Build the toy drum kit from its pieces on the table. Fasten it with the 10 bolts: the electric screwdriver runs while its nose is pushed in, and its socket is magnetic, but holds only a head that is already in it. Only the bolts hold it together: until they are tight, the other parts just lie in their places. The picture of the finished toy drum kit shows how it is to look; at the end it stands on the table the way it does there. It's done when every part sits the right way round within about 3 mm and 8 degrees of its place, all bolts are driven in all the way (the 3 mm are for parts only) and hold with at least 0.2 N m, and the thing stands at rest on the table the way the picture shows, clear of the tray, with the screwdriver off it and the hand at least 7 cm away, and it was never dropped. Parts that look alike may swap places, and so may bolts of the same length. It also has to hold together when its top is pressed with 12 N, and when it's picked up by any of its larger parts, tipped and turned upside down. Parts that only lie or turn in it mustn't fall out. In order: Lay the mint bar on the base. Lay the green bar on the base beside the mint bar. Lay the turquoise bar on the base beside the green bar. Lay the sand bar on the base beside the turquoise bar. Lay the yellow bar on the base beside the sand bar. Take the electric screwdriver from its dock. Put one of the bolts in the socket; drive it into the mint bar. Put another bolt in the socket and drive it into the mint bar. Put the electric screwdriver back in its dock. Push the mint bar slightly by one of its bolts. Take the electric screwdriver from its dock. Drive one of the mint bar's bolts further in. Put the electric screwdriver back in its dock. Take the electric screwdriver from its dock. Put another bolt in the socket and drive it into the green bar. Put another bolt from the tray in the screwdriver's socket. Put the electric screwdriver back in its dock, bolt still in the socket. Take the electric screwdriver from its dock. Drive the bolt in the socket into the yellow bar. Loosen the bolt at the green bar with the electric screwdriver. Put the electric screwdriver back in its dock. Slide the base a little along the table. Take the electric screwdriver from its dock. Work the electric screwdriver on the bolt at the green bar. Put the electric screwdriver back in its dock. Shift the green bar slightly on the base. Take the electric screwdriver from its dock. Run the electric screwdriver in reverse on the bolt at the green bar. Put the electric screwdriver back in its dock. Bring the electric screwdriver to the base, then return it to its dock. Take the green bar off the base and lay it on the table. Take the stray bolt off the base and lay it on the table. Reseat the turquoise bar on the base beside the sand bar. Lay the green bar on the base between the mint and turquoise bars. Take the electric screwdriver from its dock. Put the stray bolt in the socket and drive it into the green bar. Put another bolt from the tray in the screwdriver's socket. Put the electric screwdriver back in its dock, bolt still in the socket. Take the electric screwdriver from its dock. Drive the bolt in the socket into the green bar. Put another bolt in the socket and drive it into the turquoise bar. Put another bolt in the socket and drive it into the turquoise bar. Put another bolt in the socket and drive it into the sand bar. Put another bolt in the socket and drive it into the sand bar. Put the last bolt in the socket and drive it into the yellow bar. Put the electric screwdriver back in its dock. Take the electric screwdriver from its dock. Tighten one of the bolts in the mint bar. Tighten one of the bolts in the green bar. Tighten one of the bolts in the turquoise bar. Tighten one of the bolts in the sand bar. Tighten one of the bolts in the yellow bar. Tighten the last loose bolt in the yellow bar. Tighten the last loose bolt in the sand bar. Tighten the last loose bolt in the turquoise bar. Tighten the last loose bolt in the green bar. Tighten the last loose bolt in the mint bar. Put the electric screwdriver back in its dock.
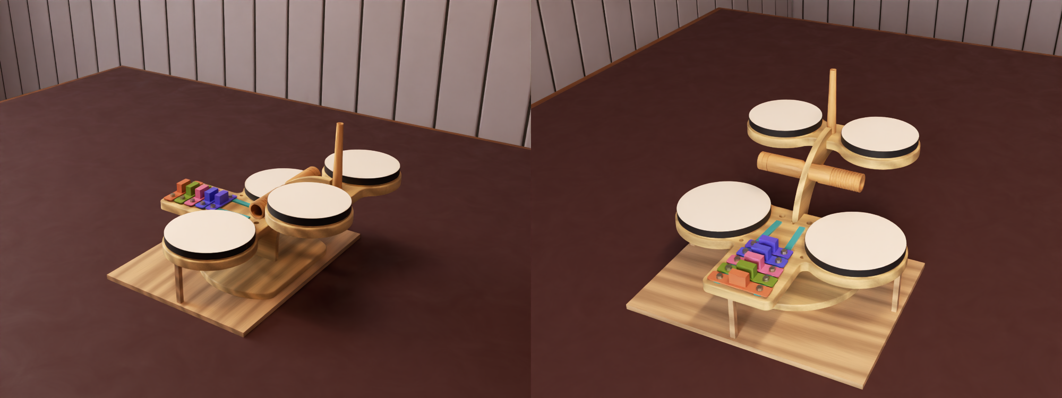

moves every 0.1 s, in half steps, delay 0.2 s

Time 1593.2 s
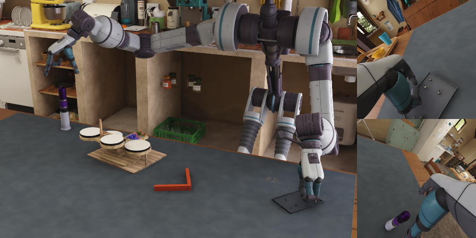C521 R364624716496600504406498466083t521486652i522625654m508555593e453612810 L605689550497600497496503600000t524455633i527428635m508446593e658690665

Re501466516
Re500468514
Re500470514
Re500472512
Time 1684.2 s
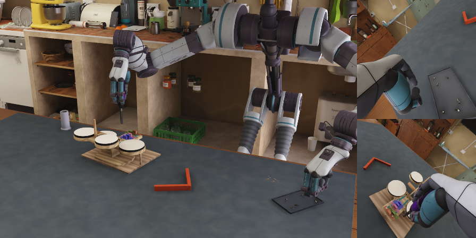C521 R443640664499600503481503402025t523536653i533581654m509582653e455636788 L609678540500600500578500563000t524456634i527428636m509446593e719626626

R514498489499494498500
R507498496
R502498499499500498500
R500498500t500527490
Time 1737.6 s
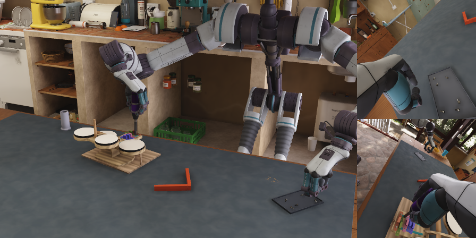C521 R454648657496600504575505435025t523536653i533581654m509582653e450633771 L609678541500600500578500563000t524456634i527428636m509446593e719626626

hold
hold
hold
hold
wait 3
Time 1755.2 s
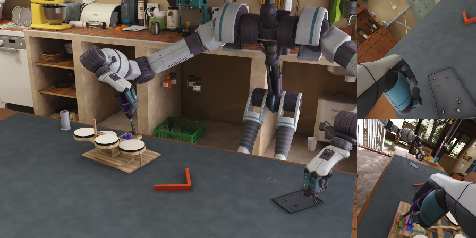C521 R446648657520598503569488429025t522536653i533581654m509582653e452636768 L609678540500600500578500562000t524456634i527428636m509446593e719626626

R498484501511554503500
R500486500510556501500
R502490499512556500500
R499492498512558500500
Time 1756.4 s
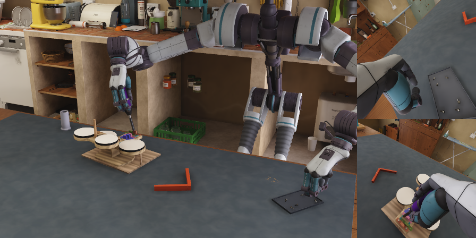C521 R446644657524597504463513408025t522536652i533581654m509582653e449624787 L609678541500600500578500563000t524456634i527428636m509446593e719626626

R500496500513556502500
R502498499513556502500
R502496499513554502500
R503496498513550502500
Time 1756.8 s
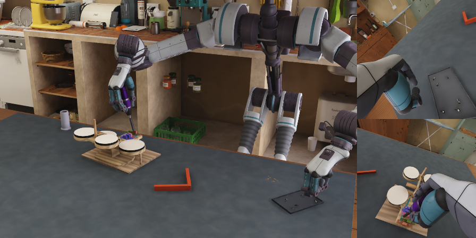C521 R446644657525597502430520432025t522536652i533581654m509582653e448625781 L609678541500600500578500563000t524456634i527428636m509446593e719626626

R502496499510538501500
R503498498507524500500e496496474
hold
Ri499489497
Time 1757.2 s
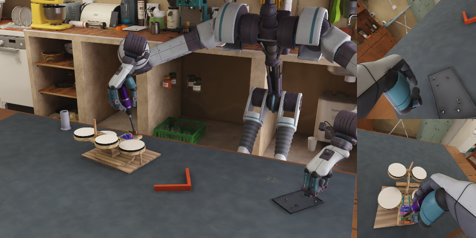C521 R446644656526597500412524459025t522536652i533581654m509582653e448627774 L609678540500600500578500563000t524456634i527428636m509446593e719626626

hold
hold
hold
hold
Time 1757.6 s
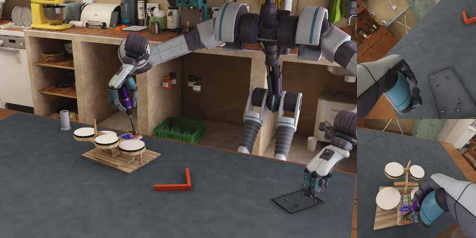C521 R446644656526597501411524461025t522536652i533581654m509582653e448627773 L609678541500600500578500562000t524456634i527428636m509446593e719626626

R500498500500502500500
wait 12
Rm500486494
hold
hold
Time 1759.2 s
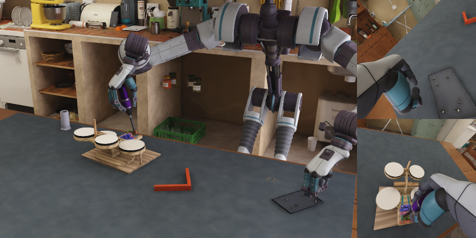C521 R446644656526597501411524462025t522536652i533581654m509582653e448627773 L609678541500600500578500563000t524456634i527428636m509446593e719626626

Rm499486494
hold
hold
hold
hold
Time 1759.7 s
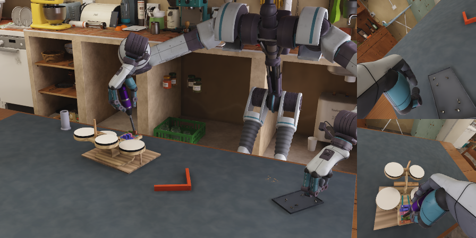C521 R446644656526597501411524462025t522536652i533581654m509582653e448627773 L609678541500600500578500563000t524456634i527428636m509446593e719626626

R501500502
R503506501
R504510500
R506514501
R504512502
R501508502
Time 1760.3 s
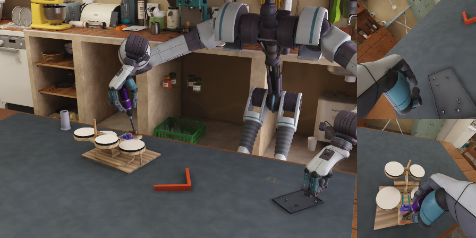C521 R447645656526597501411524462025t522536652i533581654m509582653e448627774 L609678541500600500578500563000t524456634i527428636m509446593e719626626

R500504500
hold
hold
hold
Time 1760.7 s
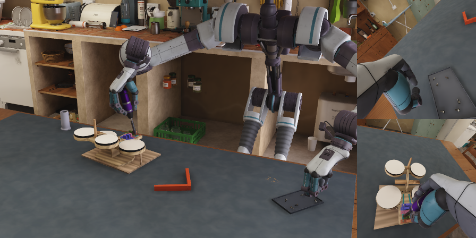C521 R447648656526597501411524462025t522536652i533581654m509582653e449628774 L609678541500600500578500562000t524456634i527428636m509446593e719626626

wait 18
R501498502
R501500502
R501500502
R501502502
hold
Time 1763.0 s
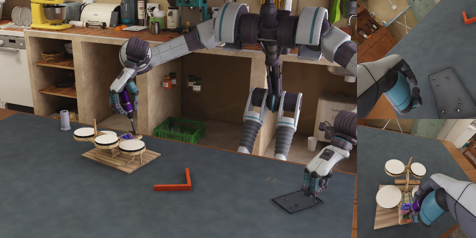C521 R447648656526597501411524462025t522536652i533581654m509582653e449628775 L609678541500600500578500562000t524456634i527428636m509446593e719626626

R502502499500496500500t502527491
R502500499496482500500
R503502501494472501500
R502502503493466500500
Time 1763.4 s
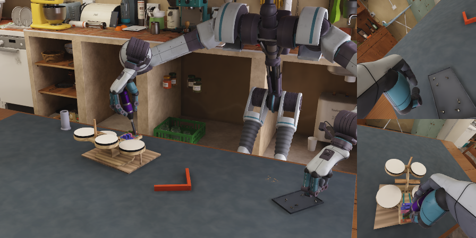C521 R448648656525597501413524457025t522536652i533581654m509582653e449628776 L609678540500600500578500563000t524456634i527428636m509446593e719626626

R501502502493466500500
R499502503492466498500
R499500503492466498500
R498500501492466498500
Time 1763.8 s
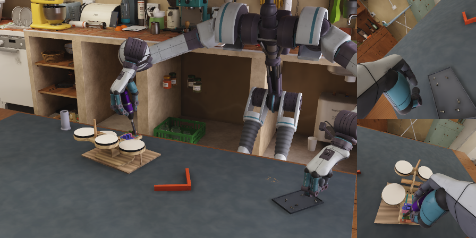C521 R448648657524597503424521439025t522536652i533581654m509582653e448625783 L609678541500600500578500562000t524456634i527428636m509446593e719626626

R500502500493466500500
R499500498493466500500
R500500500493466500500
R502500499490466499500
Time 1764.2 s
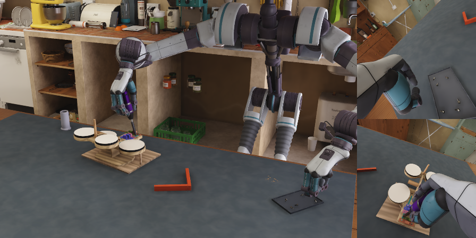C521 R448648657524597504444517419025t522536652i533581654m509582653e448622787 L609678541500600500578500562000t524456634i527428636m509446593e719626626

R501500502490468499500
R501500502492468498500
R501500502493466500500
R500500500493466500500
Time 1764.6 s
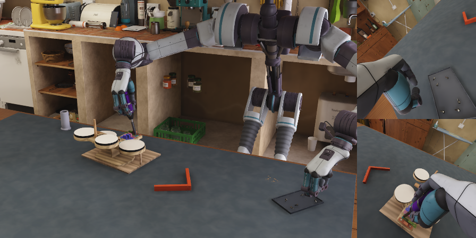C521 R448648657523597504463512408025t522536652i533581654m509582653e449621790 L609678541500600500578500562000t524456634i527428636m509446593e719626626

R498500501493466500500
R498500501492466498500
R498502501492466498500
R499500498493468500500
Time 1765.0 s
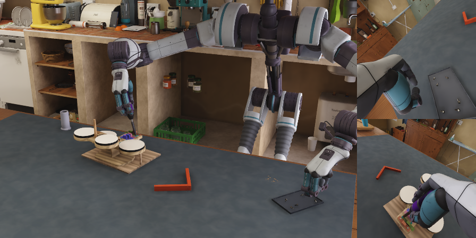C521 R448648657522597504487507401025t522536652i533581654m509582653e449623790 L609678541500600500578500563000t524456634i527428636m509446593e719626626

R501500497493468500500
R502500499494466499500
R501500502494466499500
R500500500493466500500
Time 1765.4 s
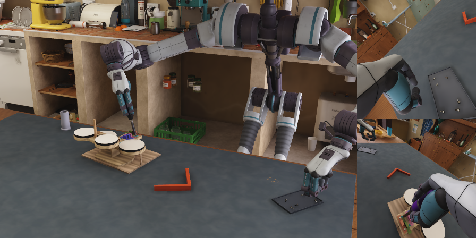C521 R448649657521598504511502401025t522536652i533581654m509582653e450626787 L609678541500600500578500563000t524456634i527428636m509446593e719626626

R500500500493466500500i498489497
R500500500493466500500
R500500500494466499500
R500500500494466499500
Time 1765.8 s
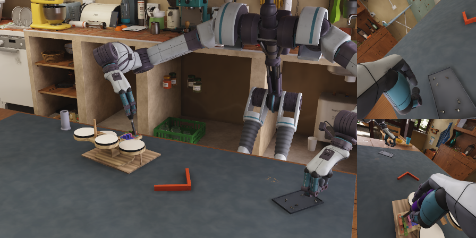C521 R447649657520598504538496408025t522536653i533581654m509582653e450629782 L609678541500600500578500563000t524456634i527428636m509446593e719626626

R500500500493466500500
R500500500493466500500
R501500502494466501500
R500500500494466501500
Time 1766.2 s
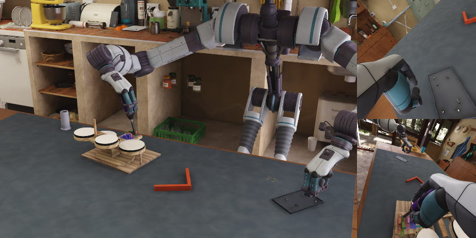C521 R447649657520598503558491419025t522536653i533581654m509582653e450632775 L609678541500600500578500563000t524456634i527428636m509446593e719626626

R500500500494466499500
R500500500494466499500
R500498500496470500500
hold
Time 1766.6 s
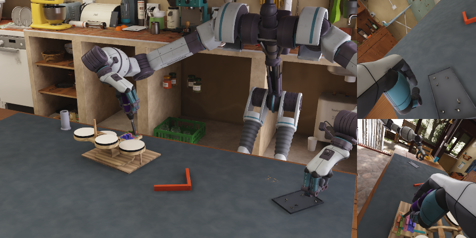C521 R447649657519598503578487438025t522536653i533581654m509582653e450633767 L609678541500600500578500563000t524456634i527428636m509446593e719626626

R500498500t501527491
R501498502500500500500
hold
hold
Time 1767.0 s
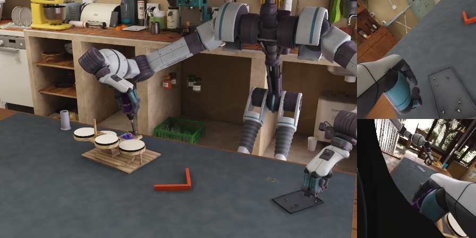C521 R447649657518598503582486444025t523536653i533581654m509582653e450633765 L609678540500600500578500562000t524456634i527428636m509446593e719626626

hold
R500498500e511524484
hold
hold
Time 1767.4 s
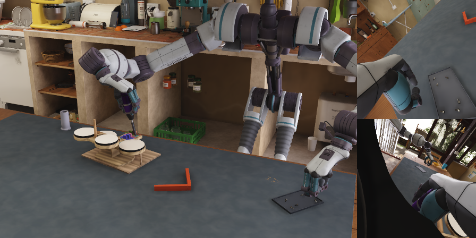C521 R448649657519598503582486444025t523536653i533581654m509582653e451635764 L609678541500600500578500563000t524456634i527428636m509446593e719626626

hold
hold
hold
hold
hold
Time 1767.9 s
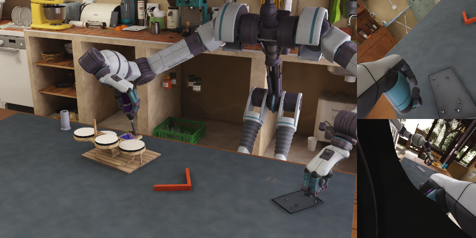C521 R447649657519598503582486444025t523536653i533581654m509582653e452637763 L609678541500600500578500563000t524456634i527428636m509446593e719626626

hold
hold
Rt500527491
hold
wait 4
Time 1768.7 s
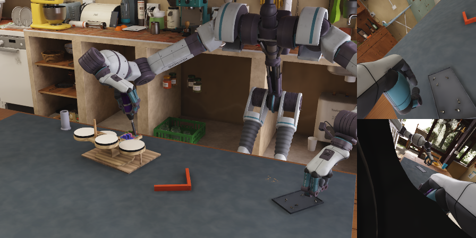C521 R447649657519598503582486444025t522536653i533581654m509582653e452637763 L609678541500600500578500562000t524456634i527428636m509446593e719626626

hold
hold
hold
hold
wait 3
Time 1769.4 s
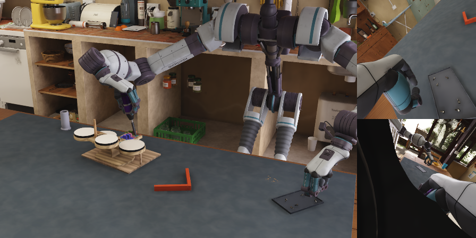C521 R447649657519598503582486444025t522536653i533581654m509582653e452637763 L609678541500600500578500562000t524456634i527428636m509446593e719626626

hold
hold
hold
hold
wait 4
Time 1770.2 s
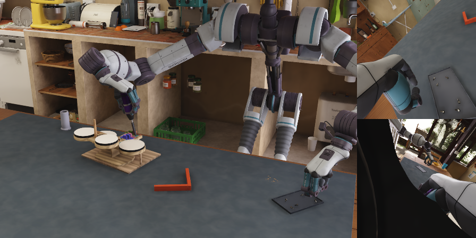C521 R447649657519598503582486444025t522536653i533581654m509582653e452637763 L609678541500600500578500562000t524456634i527428636m509446593e719626626

hold
hold
hold
hold
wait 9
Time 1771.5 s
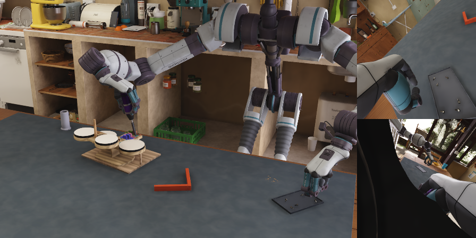C521 R447649657519598503582486444025t522536653i533581654m509582653e452637763 L609678541500600500578500562000t524456634i527428636m509446593e719626626

hold
hold
hold
hold
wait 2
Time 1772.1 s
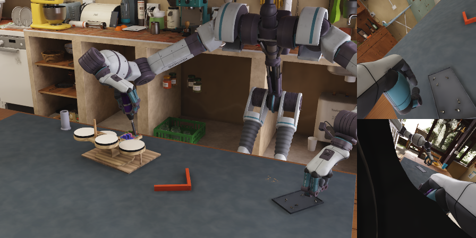C521 R447649657519598503582486444025t522536653i533581654m509582653e452637763 L609678541500600500578500562000t524456634i527428636m509446593e719626626

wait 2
R500496500500504500500
R500496500503508501500
R499494503500502500500
R499494503497492499500
R500494500498496501500
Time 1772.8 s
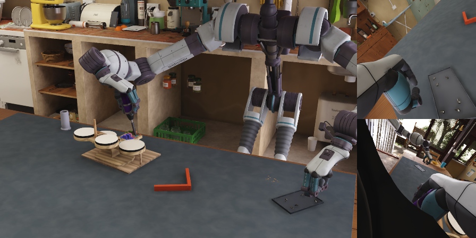C521 R447649658519598503580487442025t522536653i533581654m509582653e452637764 L609678541500600500578500563000t524456634i527428636m509446593e719626626

R501494497503510501500
R500494500503508501500
R501494502498492501500
R501496502497492499500
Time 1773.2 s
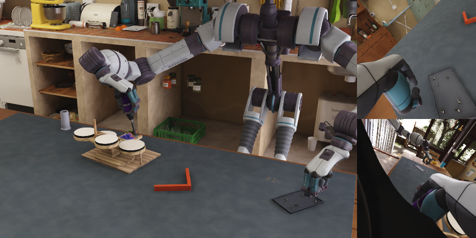C521 R447648658518598503580487441025t522536653i533581654m509582653e452636764 L609678541500600500578500562000t524456634i527428636m509446593e719626626

R500498500502508499500
R500498500503508501500
R500496500498496501500
R500494500498496501500
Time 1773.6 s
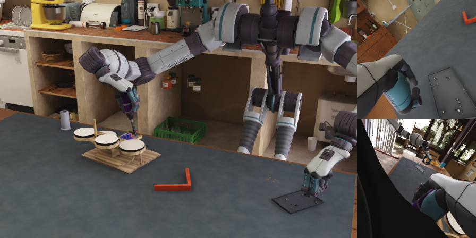C521 R447648658519598504579487441025t522536653i533581654m509582653e452636764 L609678540500600500578500562000t524456634i527428636m509446593e719626626

R499496498500506500500
R500496500t502527491
R501496502500500500500
R501494502500496500500m500487495
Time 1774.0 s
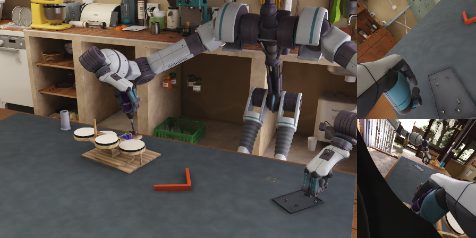C521 R447648657519598503579487440025t522536653i533581654m509582653e452636765 L609678540500600500578500562000t524456634i527428636m509446593e719626626

R500496500
hold
hold
hold
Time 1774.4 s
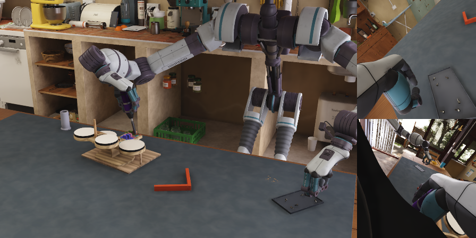C521 R447648658519598503580487441025t522536653i533581654m509582653e452636764 L609678540500600500578500563000t524456634i527428636m509446593e719626626

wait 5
R500496500500504500500
R500494500503514501500
R497490499507526500500
R497486499509540499500
R497484499509550499500
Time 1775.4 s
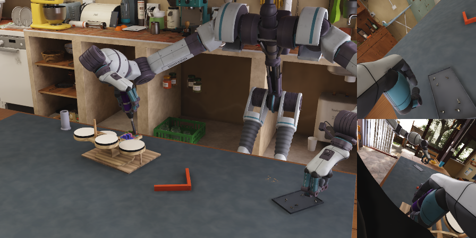C521 R447647657519598504576488436025t522536653i533581654m509582653e451636766 L609678540500600500578500562000t524456634i527428636m509446593e719626626

R498486501510554501500
R498488501510556501500
R497488499512558500500t503527491
R497490499512560500500
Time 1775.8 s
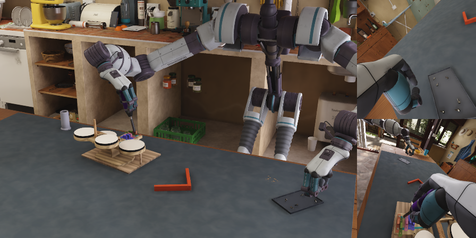C521 R447645657520598505549494413025t522536653i533581654m509582653e451633776 L609678541500600500578500562000t524456634i527428636m509446593e719626626

R499492498513562502500
R502494499512560500500t502527491
R502494499510558501500
R500496500510556501500
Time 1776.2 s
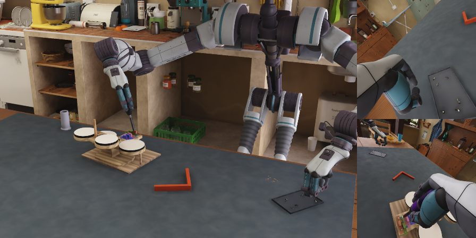C521 R446643657523597505502505400025t522536653i533581654m509582653e450628784 L609678541500600500578500562000t524456634i527428636m509446593e719626626

R500496500511554503500
R502498499513554502500
R502498499513558502500
R500498500513560502500
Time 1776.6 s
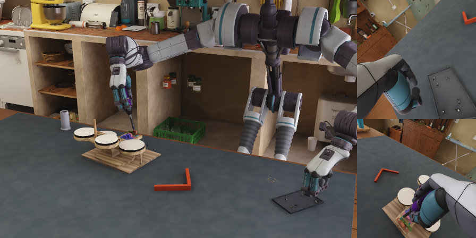C521 R446643657524597504468512406025t522536653i533581654m509582653e449624787 L609678541500600500578500563000t524456634i527428636m509446593e719626626

R500498500513560502500
R502498499513558502500
R501498497513556502500
R501498497513554502500
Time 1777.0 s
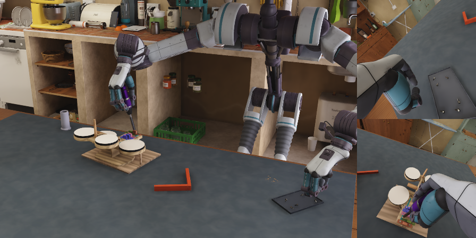C521 R446643657526597502432520430025t522536653i533581654m509582653e448625782 L609678541500600500578500563000t524456634i527428636m509446593e719626626

R502498499513552502500
R502498499513544502500e491492456
R500496500510532501500e485472472
R500496500507520500500e486472485
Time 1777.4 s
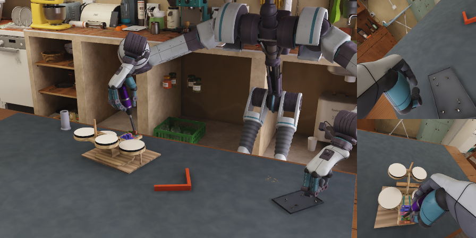C521 R446643656526597500410524463025t522536653i533581654m509582653e448627773 L609678540500600500578500563000t524456634i527428636m509446593e719626626

hold
R500496500
hold
hold
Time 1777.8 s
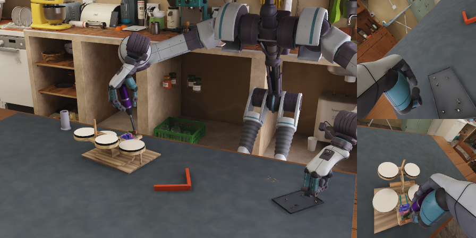C521 R447643656526597500406525475025t522536653i533581654m509582653e446623771 L609678541500600500578500562000t524456634i527428636m509446593e719626626

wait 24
R500498500
R502502499e498494504
R503508501e498488508
R503514501e496484512
R503518501e496484512
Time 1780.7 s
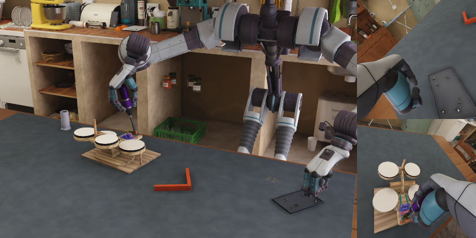C521 R447644656526597501407525475025t522536653i533581654m509582653e446622771 L609678541500600500578500563000t524456634i527428636m509446593e719626626

R503516501
R503506501
hold
hold
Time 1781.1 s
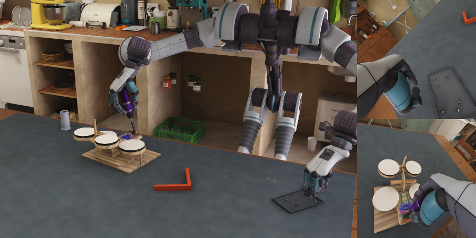C521 R447648656526597501407525475025t522536653i533581654m509582653e445620773 L609678541500600500578500563000t524456634i527428636m509446593e719626626

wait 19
R500498500
R500500500t503527491
R500502500
R500502500
Rt502527491
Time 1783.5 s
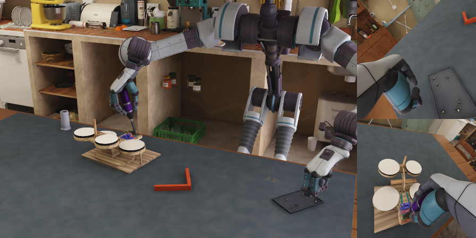C521 R447648656526597501407525475025t523536653i533581654m509582653e445621773 L609678541500600500578500562000t524456634i527428636m509446593e719626626

R501500502i498488496
R501502502498494501500
R503502501496482500500
R503502501493470500500t501527491
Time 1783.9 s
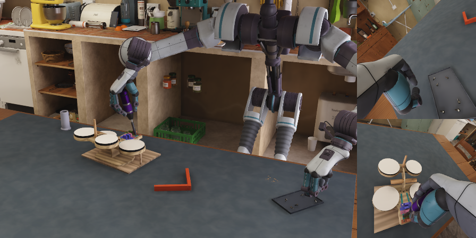C521 R447648656525597501407525473025t523536653i533581654m509582653e446620774 L609678540500600500578500562000t524456634i527428636m509446593e719626626

R503500501493466500500
R501500502493466500500
R500498500490466499500
R499498503490466499500
